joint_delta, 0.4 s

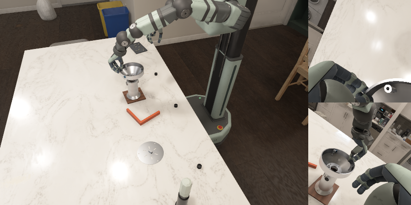R joints 137 1 60 124 48 21 36, 439 60 1041, 10 33 -94, 99 1 11, 30, tips 13 18 104, 20 61 105, 5 60 105, -9 34 55. L joints 110 1 13 53 0 -39 -31, 658 122 944, -21 11 -97, -81 54 24, 0, tips 13 -30 103, 18 -41 104, 4 -40 104, -10 -38 103. Torso joints 759. Base. Camera 752 1074 1613, -21 -68 -70, -96 29 -1

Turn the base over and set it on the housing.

R500500500501500500501499t500500500i500500500m500500500r500500500 L466507505455475475480500t501471485i499516492m501513492r500499500 B500500500
